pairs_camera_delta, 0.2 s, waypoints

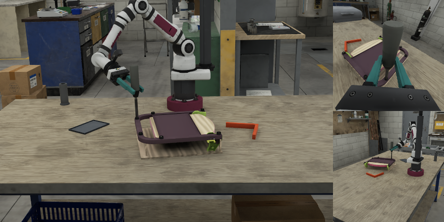R -116 -81 1786, 66 56 -51, -71 23 -67, 34. Camera 635, -3 -96 -29

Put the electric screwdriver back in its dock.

position x=+0 y=-4 z=-1 rotation rx=+0.1 ry=-0.1 rz=+0.3 grip=-33
